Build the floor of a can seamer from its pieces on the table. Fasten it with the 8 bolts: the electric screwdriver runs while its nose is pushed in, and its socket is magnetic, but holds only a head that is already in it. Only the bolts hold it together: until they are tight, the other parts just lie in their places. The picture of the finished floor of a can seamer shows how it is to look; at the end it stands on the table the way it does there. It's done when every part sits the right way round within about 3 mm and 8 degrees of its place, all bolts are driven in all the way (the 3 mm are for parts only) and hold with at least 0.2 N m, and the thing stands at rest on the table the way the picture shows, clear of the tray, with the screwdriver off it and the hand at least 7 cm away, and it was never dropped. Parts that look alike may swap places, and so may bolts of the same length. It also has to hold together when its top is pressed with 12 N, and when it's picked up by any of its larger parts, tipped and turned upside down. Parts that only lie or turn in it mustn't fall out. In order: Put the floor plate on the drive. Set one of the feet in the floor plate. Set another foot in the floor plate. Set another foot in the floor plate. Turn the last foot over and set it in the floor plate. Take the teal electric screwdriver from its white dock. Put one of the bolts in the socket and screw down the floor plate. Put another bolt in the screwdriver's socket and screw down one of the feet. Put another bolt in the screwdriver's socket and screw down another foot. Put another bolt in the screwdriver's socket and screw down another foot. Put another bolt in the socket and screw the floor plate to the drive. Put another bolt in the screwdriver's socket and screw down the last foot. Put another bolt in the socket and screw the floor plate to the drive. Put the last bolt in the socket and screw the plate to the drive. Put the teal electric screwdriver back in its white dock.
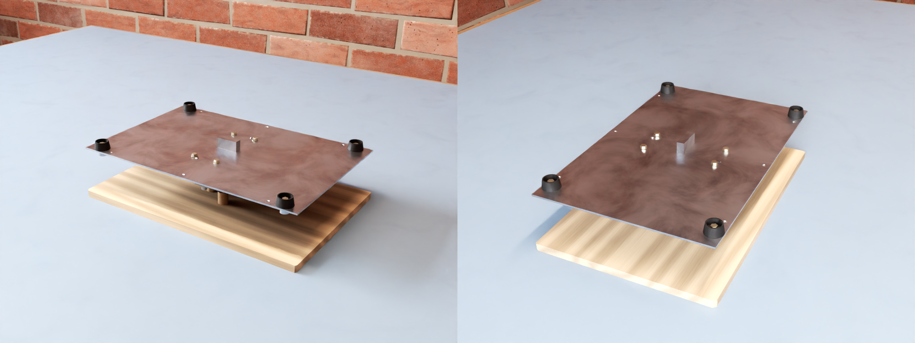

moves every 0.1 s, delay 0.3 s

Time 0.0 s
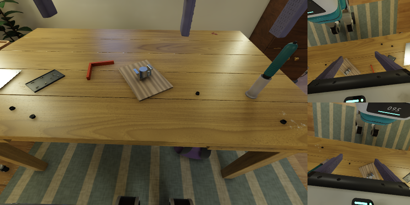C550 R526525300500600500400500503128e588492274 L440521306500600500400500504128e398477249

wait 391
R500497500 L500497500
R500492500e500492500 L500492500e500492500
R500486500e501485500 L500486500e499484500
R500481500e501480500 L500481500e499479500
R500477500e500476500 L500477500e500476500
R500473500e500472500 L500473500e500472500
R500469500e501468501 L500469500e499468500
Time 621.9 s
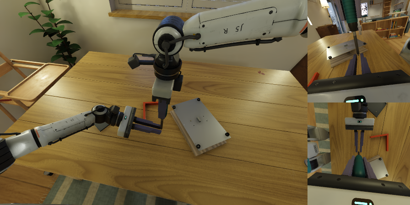C550 R505600317500600500524500597031e574513292 L505633316595529488487501401007e394587272

R499490500
R499484500
R494478498500497500500
R486474495500491500500
R478475493500486500500
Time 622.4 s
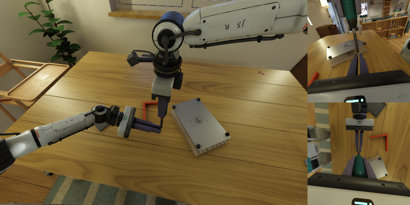C550 R505597317500600500524500597031e574513292 L505633316595529488487501401007e394587272

R474476491500483500500
R473477491500482500500
R473478491500482500500
R476481492500484500500
R481485495500488500500
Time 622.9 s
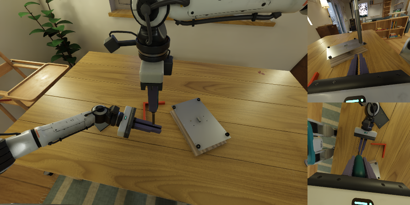C550 R495585314500600500501500600031e568508291 L505633316595529488487501401007e394587272

R489490497500493501500
R495495499500497501500
hold
hold
hold
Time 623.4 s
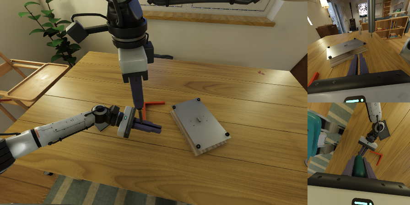C550 R485577311499600500479500598031e558506291 L505633316595529488487501401007e394587272

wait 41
R501499500 L499500500500500501500
R509501502500498500500 L494501502500500504500
R519504506500497500500e517499499 L486501505501499507500
R533507510500495500500 L476502508501498511500
R543509512500493500500 L467503510501498515500
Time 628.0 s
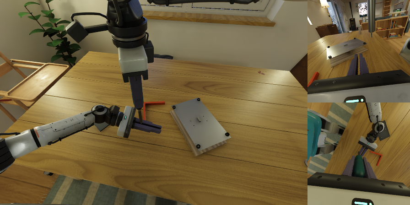C550 R486577311499600500478500598031e558506291 L505633316595530488487501401007e394586272

R548511512500492500500 L462504512502497517500
R548511512500492499500 L460504512502497517500
R548510513500491499500 L459503511501497517500
R548510513500491499500 L459502512501497518500
R548510513500492499500e534509488 L459503512500498518500
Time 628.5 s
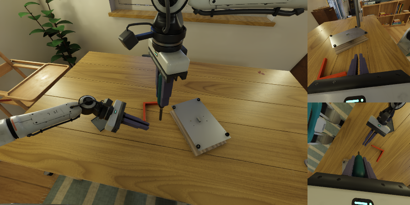C550 R506582317499600500467499594031e575509290 L488635322585553494492501400007e385575273

R547510514500492500500 L459503511500498518500
R546510514500492500500 L458503511500497518500
R546511513500492499500 L458503512500497518500
R546511514500492499500 L458503512500497518500
R546512514500492500500e522509486 L458502511500497518500
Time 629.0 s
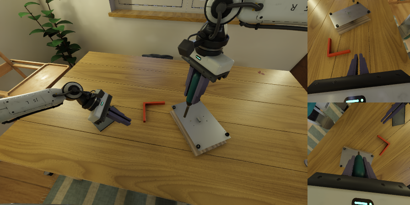C550 R535589325499600500451499587031e598517283 L463637329560580499498501400007e378560274

R543514512500493500500 L458501511500497518500
R536514510500495499500 L458501512499498518500
R527516508500497499500 L458501512499498518500
R518516506 L458500512499497518500e505488509
R510509504 L458500511499497518500
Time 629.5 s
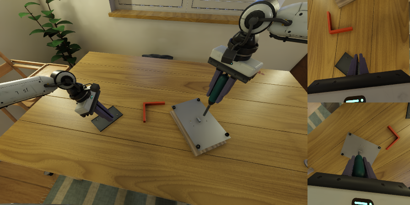C550 R558597332499600500439499580031e609524277 L440638335531595501503500400007e378553276

L459501511499497518500
L463508509499497516500
L469516508499498513500
L480520505499499508500
L492520502500500504500
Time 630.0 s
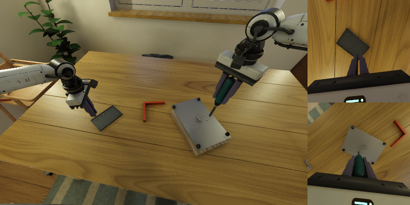C550 R563600334499600500439500579031e611526275 L418638342499600500509500400007e381548280

L498513500
L500505500
hold
R500499500500499500500
hold
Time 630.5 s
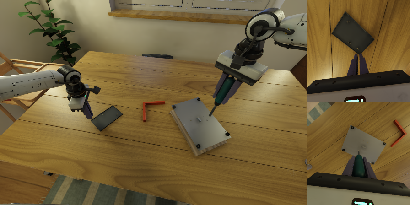C550 R563600334499600500439500579031e611526275 L412646343491600500509500400007e384551283

hold
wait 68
R500500499 L500500500500500500504
R500506499e500499500 L506504501500500498500
R500513499 L513508502500501496500
R499514499 L518510503500502495500
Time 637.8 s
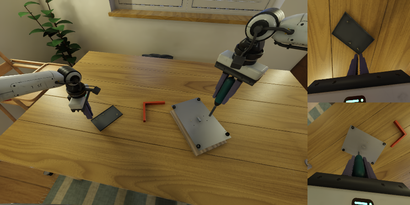C550 R563600334499600500438500578031e611526275 L413646343491600500509500400007e384551283

R499511499 L519510503500502495500
R499506500 L515509502501501496500
R500503499 L508508501
R500502500 L503507501500500499500
R500502500 L500507500500500499496
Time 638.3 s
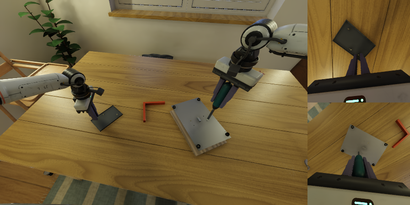C550 R563606333499600500438500578031e611528276 L419650344498600499507499400011e387554284

R500502500
R500501500 L499501500
R500501500 L500500500
R500502500
L500500500500500501497
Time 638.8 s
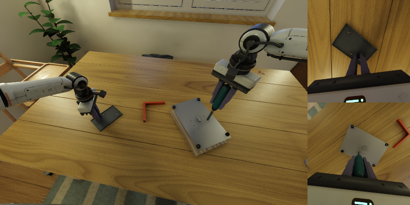C550 R563608333499600500438500578031e611529276 L422654344500600500507500400011e388556284

hold
L500496500
L501492499500500499507
L507492498
L512496498
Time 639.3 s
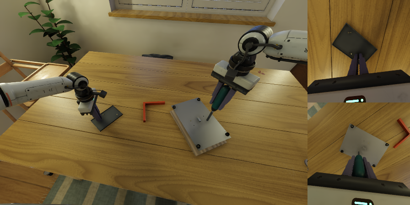C550 R563609333499600500438500578031e611529276 L422654344499600500507500400005e388556285

L513501498
L510504498
L505506498
L501506499500500500514
L500504500500500500505
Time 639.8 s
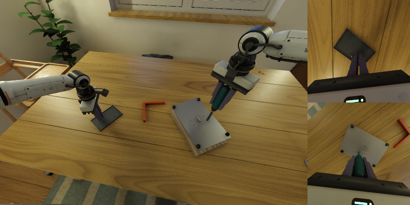C550 R563609333499600500438500578031e611529276 L426652343500600500507500400006e388556285

hold
hold
L500500500
hold
hold
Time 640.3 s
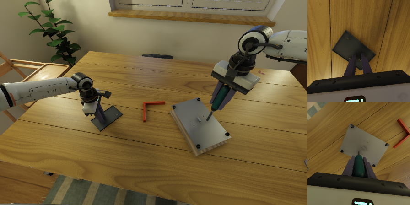C550 R563609333499600500438500578031e611529276 L427654343500600500507500400020e389557286

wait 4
L500497500
L500493500
L497490500500500501500
L493490499500500502503
L487491498499500504500
L482492497499500505500
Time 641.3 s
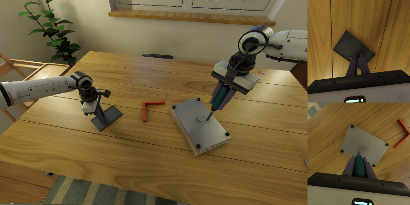C550 R563609333499600500438500578031e611529276 L427652343500600500507500400011e389556285

L482492497500500504495
L485492497500500504500
L490495498
L496498499500500501504
L500500500
